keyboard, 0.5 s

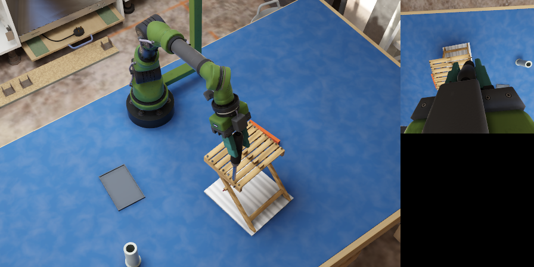R 103 1224 840, 26 92 -27, -72 0 -69, 34. Camera 1605, 0 81 59, 100 0 0

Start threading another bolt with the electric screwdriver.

> f4 s1 x33
